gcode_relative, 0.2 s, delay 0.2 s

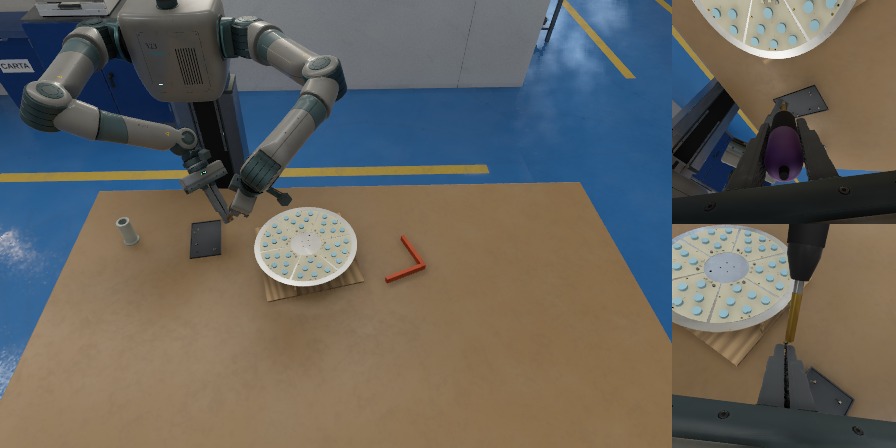R 548 168 105, 51 43 -74, 64 -77 -1, 2. L 625 230 239, -43 -37 -82, 90 -29 -33, 35. Base. Camera 1496 468 1109, -67 2 -74, 3 100 0

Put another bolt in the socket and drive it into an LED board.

T1 G91 G1 X0.1 Y-0.6 Z1.8 A-0.1 B-0.4 C0.0 S3.5
T2 G91 G1 X0.0 Y0.0 Z0.0 A0.0 B0.0 C0.0 S0.0
